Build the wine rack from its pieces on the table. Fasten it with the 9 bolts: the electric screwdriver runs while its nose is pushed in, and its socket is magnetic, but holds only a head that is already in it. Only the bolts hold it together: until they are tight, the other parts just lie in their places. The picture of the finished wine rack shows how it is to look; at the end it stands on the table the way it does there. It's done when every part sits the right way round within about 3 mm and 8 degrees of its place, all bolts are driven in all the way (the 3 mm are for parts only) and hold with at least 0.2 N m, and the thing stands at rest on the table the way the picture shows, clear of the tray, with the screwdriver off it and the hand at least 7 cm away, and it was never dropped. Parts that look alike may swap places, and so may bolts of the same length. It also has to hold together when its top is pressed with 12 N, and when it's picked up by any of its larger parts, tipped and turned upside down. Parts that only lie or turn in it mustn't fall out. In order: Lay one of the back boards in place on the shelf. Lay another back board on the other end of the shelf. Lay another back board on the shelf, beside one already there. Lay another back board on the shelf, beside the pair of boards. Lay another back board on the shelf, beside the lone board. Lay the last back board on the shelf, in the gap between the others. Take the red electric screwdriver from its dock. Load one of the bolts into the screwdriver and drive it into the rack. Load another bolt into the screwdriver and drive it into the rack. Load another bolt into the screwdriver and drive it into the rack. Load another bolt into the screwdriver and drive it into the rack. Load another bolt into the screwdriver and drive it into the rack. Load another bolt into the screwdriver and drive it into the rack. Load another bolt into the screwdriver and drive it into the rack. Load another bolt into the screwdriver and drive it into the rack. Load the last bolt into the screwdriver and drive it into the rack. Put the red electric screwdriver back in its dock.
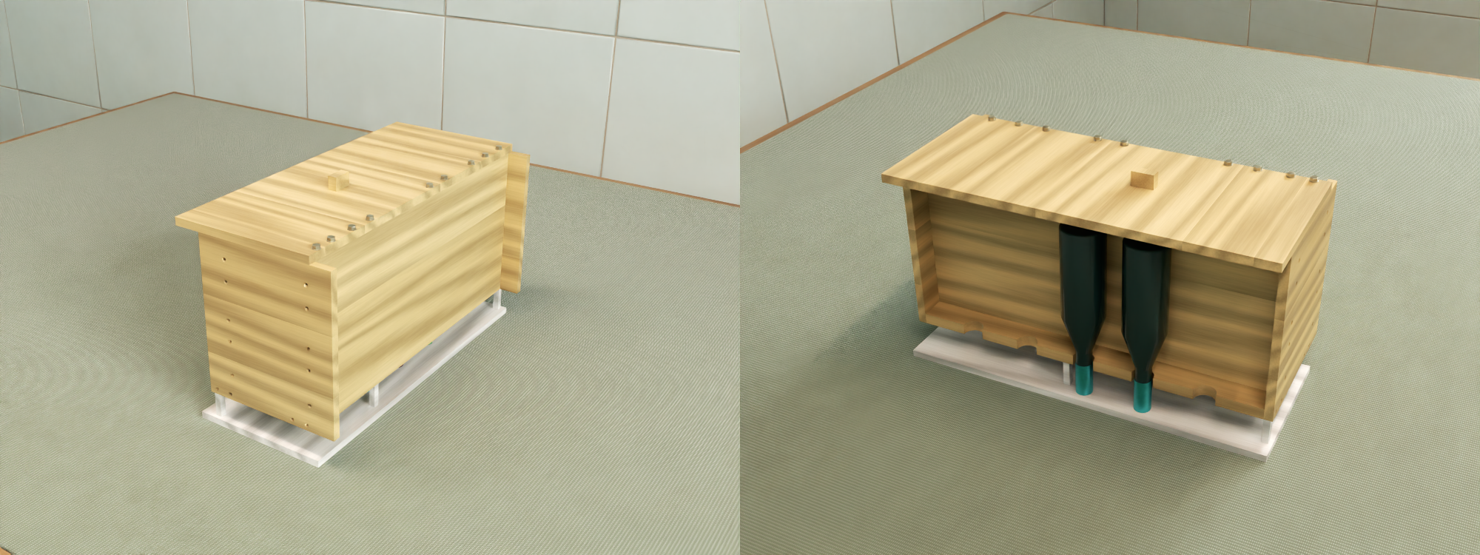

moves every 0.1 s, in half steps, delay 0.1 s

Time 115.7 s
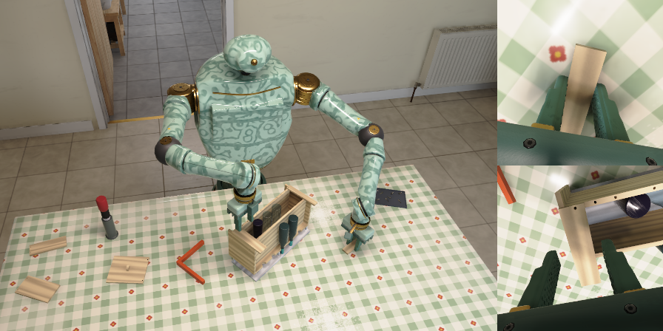C542 R497771475500600499569501573046e437724514 L599828498500600502437499578027e616745564

R501474501500494494504 L498470504500496503500
R502464509500476482500 L494442502498486513500
R502462520502454463500 L489416499497474527500
R498468531500442452500 L484398500499464538500
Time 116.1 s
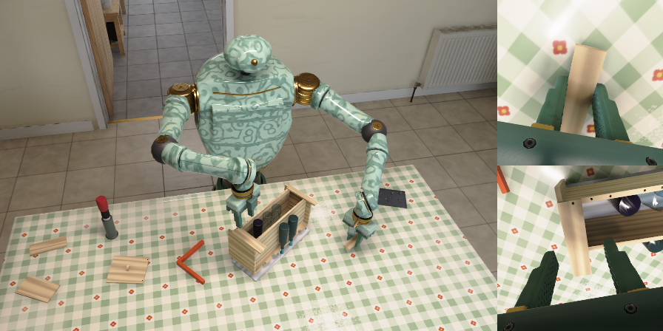C542 R498765476514599501554492584050e431724515 L598817498490599500430493571027e621741567

R496472541493438447500 L483388502502460541500
R494476545486440445500 L470390505505462541500
R494476545484442445505 L456398507506462543500
R494478545478444445500e433570533 L437410510509462543500
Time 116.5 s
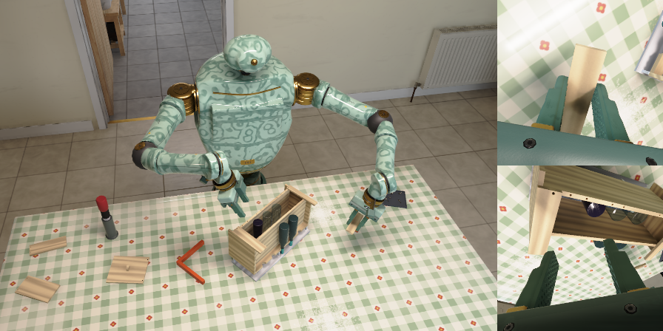C542 R499759484549587506508489599055e414735519 L592793498462592495418468548027e626736574

R496478544472446442500 L424418514513464545500e513494523
R496476544468452440500 L413428516514466546500
R496474546464456441500 L407432515516468545500
R494476548460460439500 L403440514518470545500
